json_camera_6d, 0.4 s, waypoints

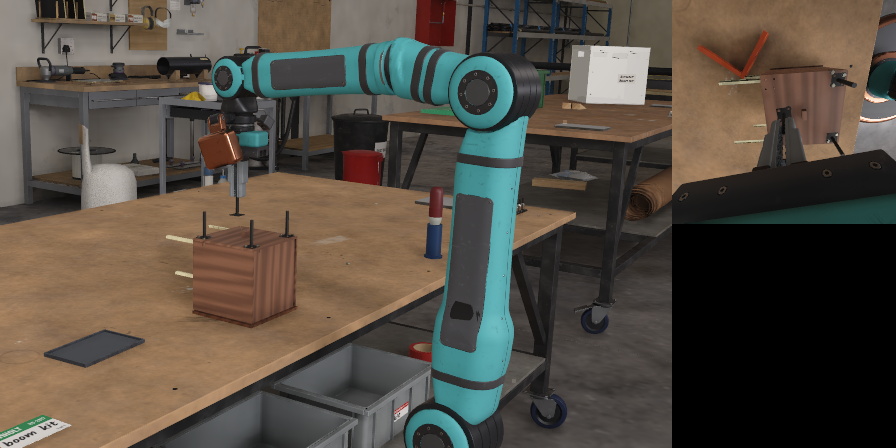R -197 -67 1767, -4 98 21, 92 11 -37, 6. Base. Camera 555, 3 -98 -21
{"arm": {"position": [-0.197, -0.067, 1.767], "rotation": [0.386, -0.183, 0.904, 0.922, 0.114, -0.370], "gripper": 0.006}, "base": [0.000, 0.000, 0.000]}

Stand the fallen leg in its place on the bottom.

{"arm": {"position": [-0.195, -0.052, 1.817], "rotation": [0.478, -0.180, 0.860, 0.878, 0.131, -0.461], "gripper": 0.000}, "base": [0.000, 0.000, 0.000]}
